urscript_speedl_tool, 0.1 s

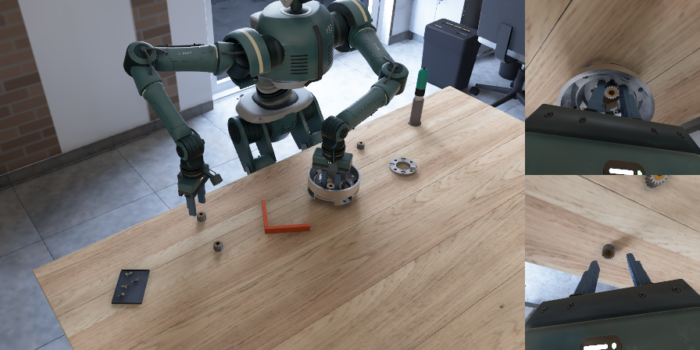R -210 1072 1244, 0 100 0, -36 0 -93, 50. L 189 1074 1328, 0 100 0, -95 0 32, 26. Base. Camera 1130, -1 61 79, 100 2 0

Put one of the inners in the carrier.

speedl(in_tool([0.000, 0.000, 0.000, 0.00, 0.00, 0.00]), a=5) # right
rq_move(140) # right
speedl(in_tool([-0.001, -0.002, 0.015, 0.00, 0.00, 0.00]), a=5) # left
rq_move(214) # left
set_base([0.000, 0.000, 0.00])
